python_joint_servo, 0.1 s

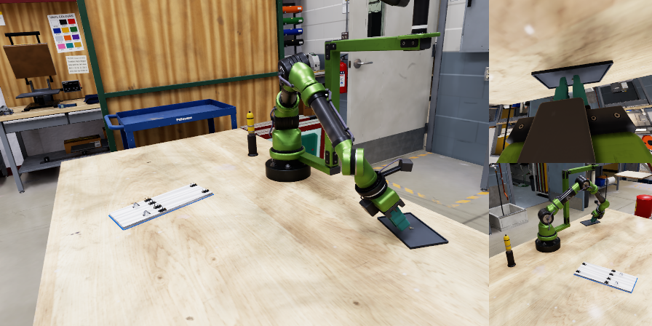R joints -63 49 19 87 14 58 54, -4 505 32, -57 14 -81, -24 -97 0, 13. Camera 621 1013 473, -38 -86 -33, -90 43 -8
arm.servo_j([-1.095, 0.857, 0.331, 1.515, 0.238, 1.015, 0.940])
arm.gripper.move(0.013)

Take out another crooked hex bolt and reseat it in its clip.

arm.servo_j([-1.032, 0.897, 0.389, 1.512, 0.287, 1.034, 0.863])
